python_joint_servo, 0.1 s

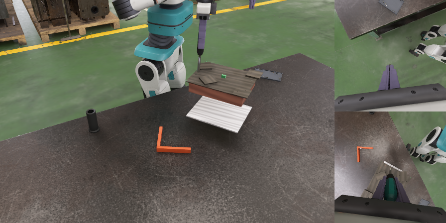R joints 114 83 -91 117 -77 108 -159, 345 -396 326, 0 0 -100, -26 97 0, 27. L joints 68 73 -54 110 -91 107 -15, 399 390 261, 0 1 -100, -76 -65 0, 2. Torso joints 398. Base. Camera 673 -1458 802, -33 73 -59, 91 41 0
right.servo_j([1.983, 1.441, -1.593, 2.034, -1.344, 1.893, -2.771])
right.gripper.move(0.027)
left.servo_j([1.192, 1.277, -0.936, 1.917, -1.591, 1.868, -0.262])
left.gripper.move(0.002)
torso.move(0.398)
base.move(0.000, 0.000, 0.000)

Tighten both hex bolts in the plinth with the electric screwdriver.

right.servo_j([1.975, 1.447, -1.596, 2.042, -1.349, 1.884, -2.770])
right.gripper.move(0.000)
left.servo_j([1.191, 1.278, -0.936, 1.917, -1.590, 1.868, -0.262])
left.gripper.move(0.000)
